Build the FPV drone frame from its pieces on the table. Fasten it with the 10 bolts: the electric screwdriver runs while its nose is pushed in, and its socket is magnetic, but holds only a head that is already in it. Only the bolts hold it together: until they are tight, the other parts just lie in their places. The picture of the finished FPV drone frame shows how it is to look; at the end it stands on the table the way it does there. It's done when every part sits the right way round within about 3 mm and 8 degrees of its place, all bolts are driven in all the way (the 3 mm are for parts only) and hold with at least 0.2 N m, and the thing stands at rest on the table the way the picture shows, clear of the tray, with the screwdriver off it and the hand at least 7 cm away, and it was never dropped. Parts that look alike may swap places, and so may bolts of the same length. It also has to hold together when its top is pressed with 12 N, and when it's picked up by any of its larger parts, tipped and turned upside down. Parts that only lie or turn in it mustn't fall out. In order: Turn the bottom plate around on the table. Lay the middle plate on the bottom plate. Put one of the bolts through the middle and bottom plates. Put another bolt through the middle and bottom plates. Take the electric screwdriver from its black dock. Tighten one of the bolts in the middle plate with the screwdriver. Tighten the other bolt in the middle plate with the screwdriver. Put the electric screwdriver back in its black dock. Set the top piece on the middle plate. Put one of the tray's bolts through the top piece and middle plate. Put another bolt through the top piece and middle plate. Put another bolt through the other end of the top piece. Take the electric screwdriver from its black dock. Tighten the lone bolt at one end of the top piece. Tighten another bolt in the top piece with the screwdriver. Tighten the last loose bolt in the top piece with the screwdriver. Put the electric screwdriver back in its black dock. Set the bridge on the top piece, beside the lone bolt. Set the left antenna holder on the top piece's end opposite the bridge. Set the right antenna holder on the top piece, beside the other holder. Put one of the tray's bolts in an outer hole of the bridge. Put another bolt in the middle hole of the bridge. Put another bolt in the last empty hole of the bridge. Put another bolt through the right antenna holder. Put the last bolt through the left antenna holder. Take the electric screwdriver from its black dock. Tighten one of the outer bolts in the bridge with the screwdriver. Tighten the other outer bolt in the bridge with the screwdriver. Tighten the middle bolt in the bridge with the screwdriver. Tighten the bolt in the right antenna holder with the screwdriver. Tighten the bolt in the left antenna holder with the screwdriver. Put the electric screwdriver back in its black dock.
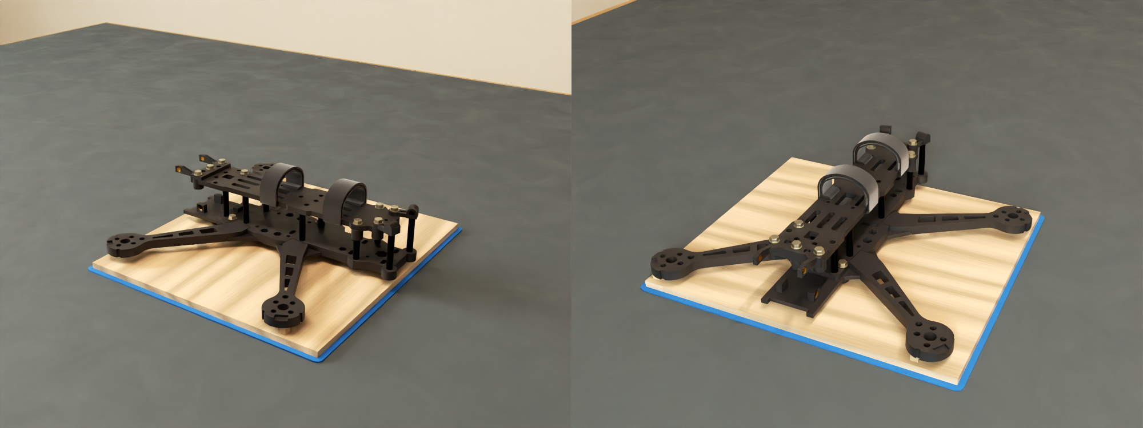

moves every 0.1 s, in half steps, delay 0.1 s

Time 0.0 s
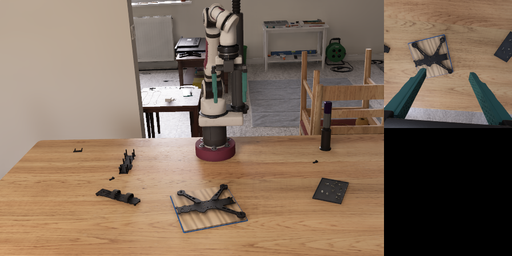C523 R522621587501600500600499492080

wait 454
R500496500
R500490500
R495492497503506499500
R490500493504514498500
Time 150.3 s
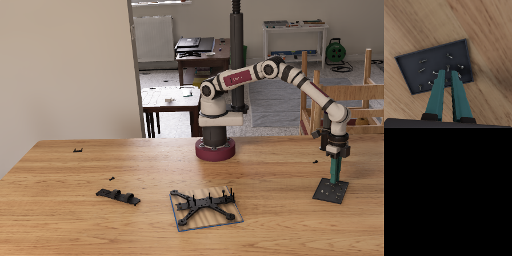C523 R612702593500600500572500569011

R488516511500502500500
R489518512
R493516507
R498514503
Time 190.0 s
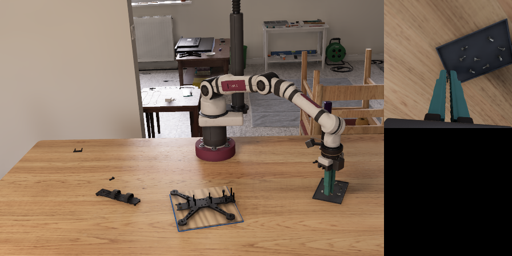C523 R597700570503600509585493552006

R401492464525552495500
R399492468526554494500
R398490469528554495500
R395492473528552495500
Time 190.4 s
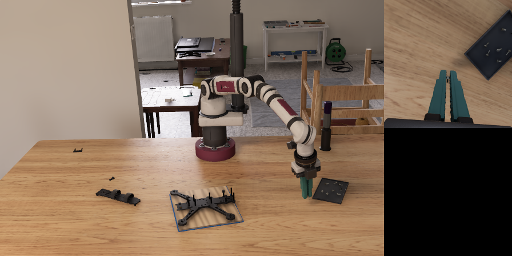C523 R579698564513597522597483519006

R396494478527554492500
R396494483528554490500
R396492485529554489500
R395492487531554487500
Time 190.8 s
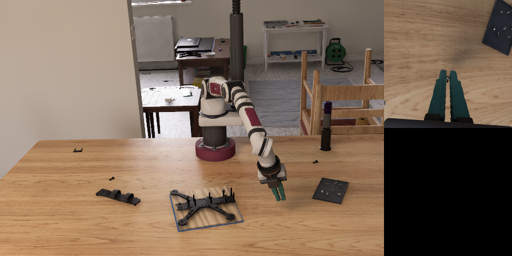C523 R554696559534588534592476470006

R395492492530554484500
R394492496531554482500
R393492500531556482500
R394494503531556480500
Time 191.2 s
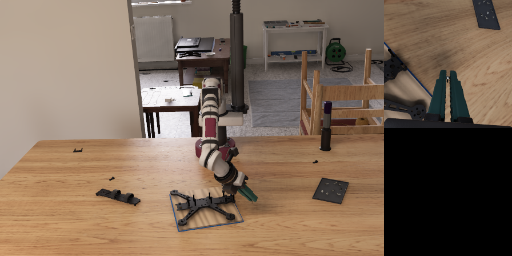C523 R531694557559574533568476431006

R393492508531554475500
R395492513533554472500
R396492519533554469500
R398492523534554467500
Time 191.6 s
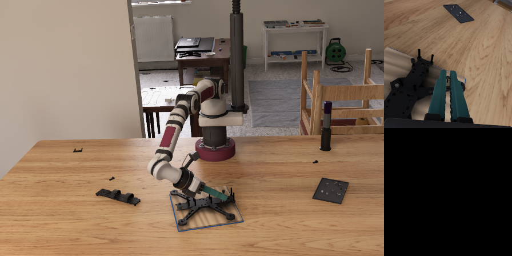C523 R511693559580556521535484408006

R404494524531550468500
R417500523526544469500
R436508520521536473500
R459514514513524480500
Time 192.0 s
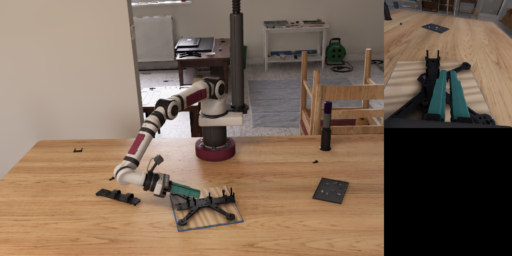C523 R491692564595532498498500400006

R477514509508512488500
R491512503
R498510499500502500500
hold
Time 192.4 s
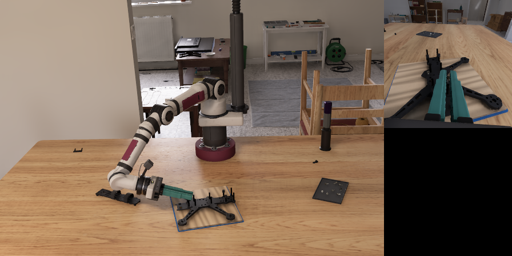C523 R487695566596525491490506401006

R500502500
hold
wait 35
R500500500500498500500
R500502500497496501500
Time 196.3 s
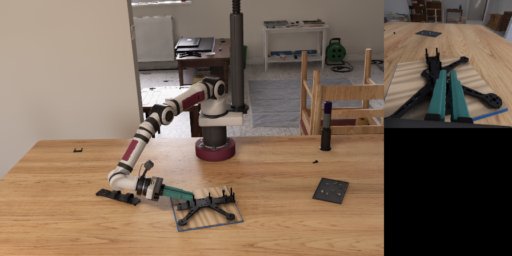C523 R487695566596526491489505401006

R500506500494496501500
R500508500
R500510500
R500512500
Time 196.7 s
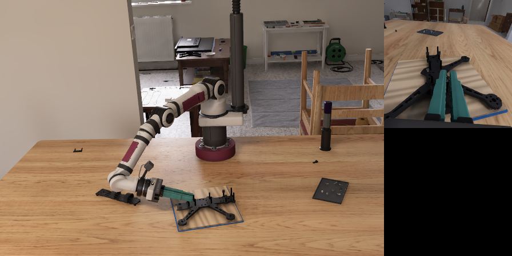C523 R487696566596526493492503400006

R500512500
R500512500
R500510500
R500508500
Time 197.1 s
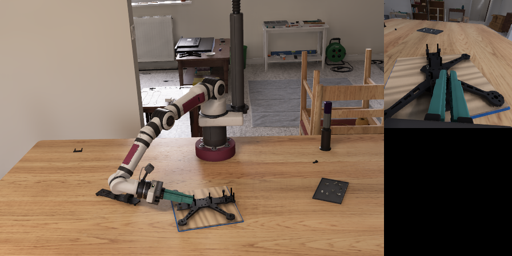C523 R487699566596526493492503400006

R500506500
R500506500
hold
R500504500
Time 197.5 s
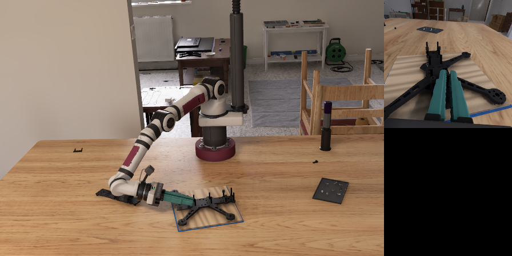C523 R487700566596526493492503400006

hold
hold
hold
hold
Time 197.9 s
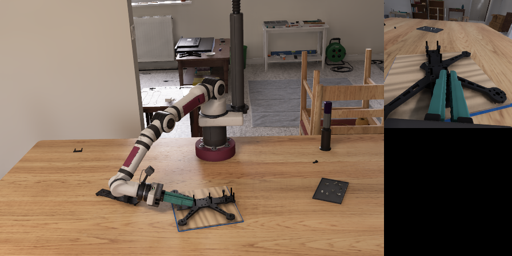C523 R487701566596526493492503400006

hold
hold
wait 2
R500502500
hold
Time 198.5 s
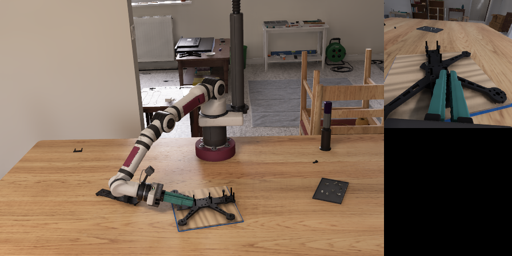C523 R487701566596526493492503400006

R501504498
R501504498500500500514
R500504500500500500504
hold
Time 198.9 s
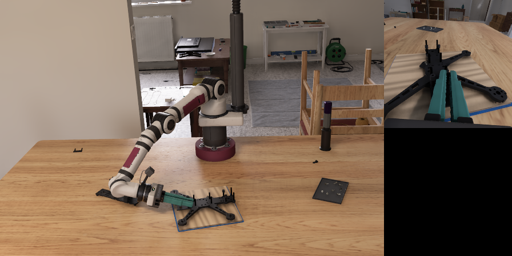C523 R487701566596526493492503400006

R500496500
R501490498
R500480500
R500470500
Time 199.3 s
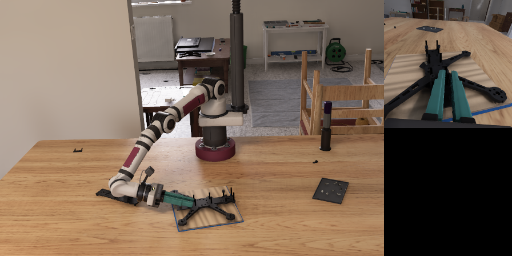C523 R487701566596526493492503400010

R500466500
R500472500
R500482500
hold
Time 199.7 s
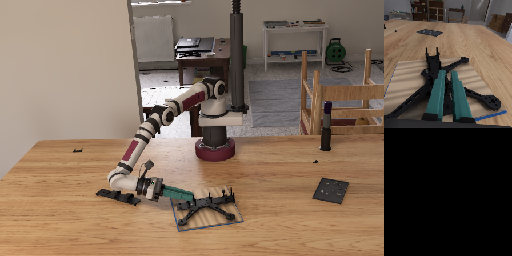C523 R487694566596526492491503400010

hold
hold
hold
hold
